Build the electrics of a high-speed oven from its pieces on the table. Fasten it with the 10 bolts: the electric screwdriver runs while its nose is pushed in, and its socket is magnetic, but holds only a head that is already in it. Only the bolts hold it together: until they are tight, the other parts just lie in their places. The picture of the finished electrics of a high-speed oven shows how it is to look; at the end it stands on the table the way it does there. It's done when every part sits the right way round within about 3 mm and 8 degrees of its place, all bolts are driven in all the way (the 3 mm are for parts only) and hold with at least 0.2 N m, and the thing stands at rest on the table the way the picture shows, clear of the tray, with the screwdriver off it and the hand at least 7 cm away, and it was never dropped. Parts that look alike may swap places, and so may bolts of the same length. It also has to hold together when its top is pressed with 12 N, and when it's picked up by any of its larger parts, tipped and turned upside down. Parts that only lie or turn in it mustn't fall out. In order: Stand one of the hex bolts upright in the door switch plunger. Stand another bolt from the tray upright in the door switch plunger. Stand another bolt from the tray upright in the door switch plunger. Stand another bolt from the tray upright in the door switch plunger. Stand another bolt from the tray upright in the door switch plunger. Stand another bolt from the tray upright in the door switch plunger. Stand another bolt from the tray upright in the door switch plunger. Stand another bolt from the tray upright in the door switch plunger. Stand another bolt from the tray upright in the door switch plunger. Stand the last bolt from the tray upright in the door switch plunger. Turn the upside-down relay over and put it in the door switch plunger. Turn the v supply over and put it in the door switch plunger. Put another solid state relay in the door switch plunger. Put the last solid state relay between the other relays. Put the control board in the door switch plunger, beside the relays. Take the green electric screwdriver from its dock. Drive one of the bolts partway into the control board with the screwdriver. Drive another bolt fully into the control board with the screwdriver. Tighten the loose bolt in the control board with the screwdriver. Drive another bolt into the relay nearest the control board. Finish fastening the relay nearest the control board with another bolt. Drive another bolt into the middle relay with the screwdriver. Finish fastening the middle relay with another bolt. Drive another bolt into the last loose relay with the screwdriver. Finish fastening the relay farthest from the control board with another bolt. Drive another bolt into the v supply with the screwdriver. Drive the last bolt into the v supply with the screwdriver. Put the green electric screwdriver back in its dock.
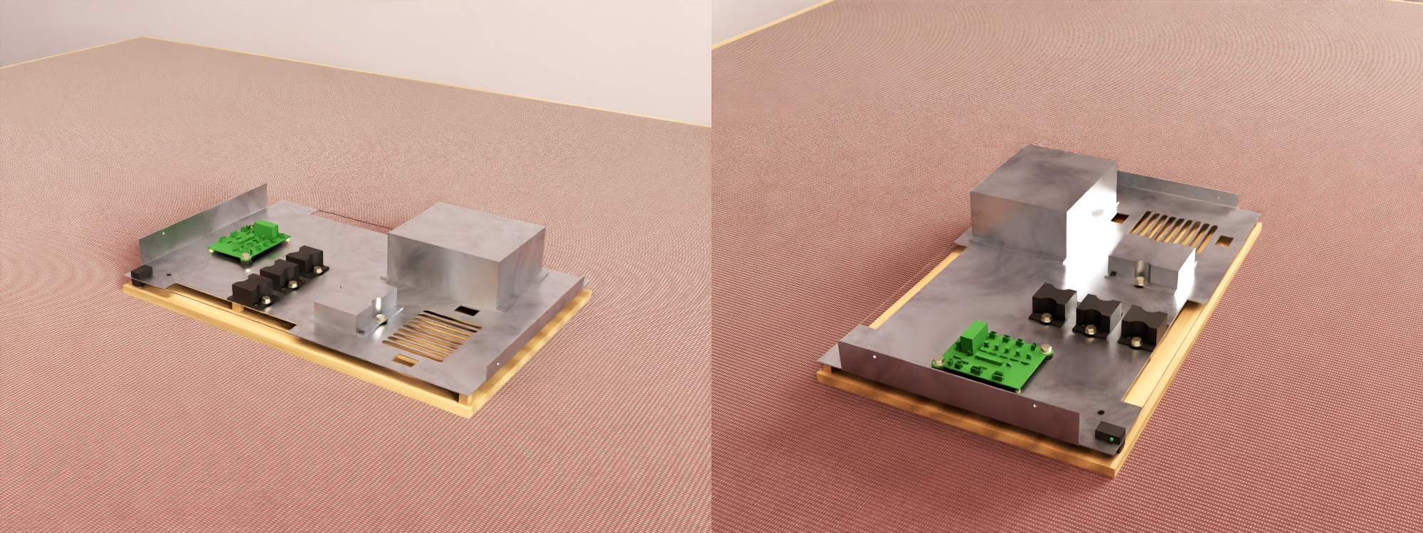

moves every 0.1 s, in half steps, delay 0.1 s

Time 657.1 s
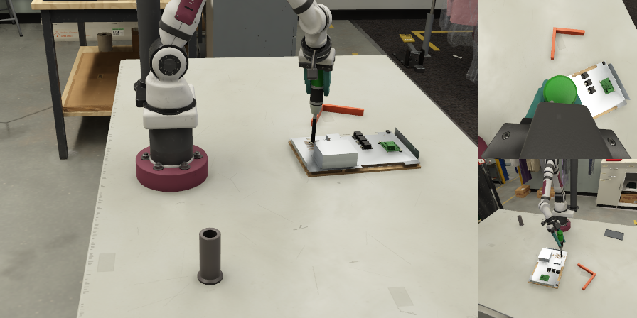C528 R552647620514587548596500471033

hold
hold
hold
hold
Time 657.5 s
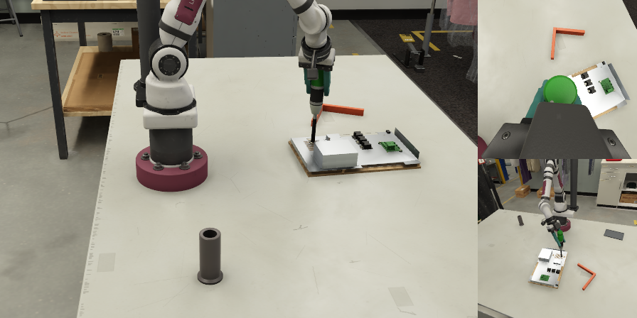C528 R552647620514587548596500471033

R500494500
R500488500
R500480500
R504472503
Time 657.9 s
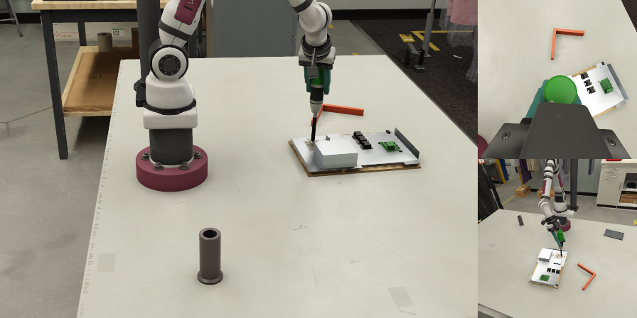C528 R552645620514587548596500471033

R516468505
R534470510
R556476514
R574484519
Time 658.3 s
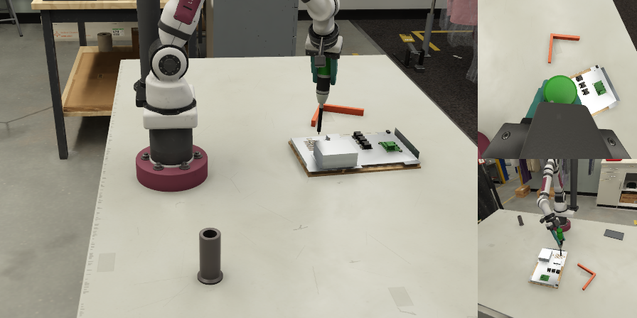C528 R559639622513587547596501471033

R586490520
R589492520
R581496520
R569502517
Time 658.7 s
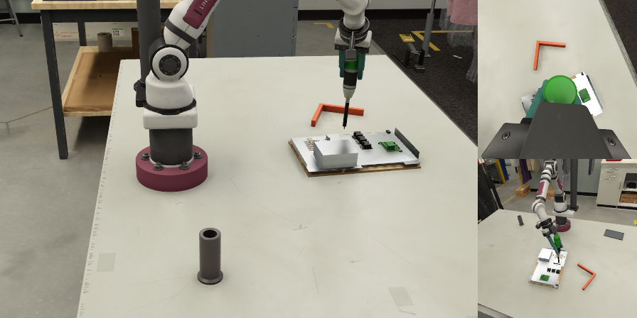C528 R579638627513587547596501471033

R551510512
R533514508
R520512504
R509508500
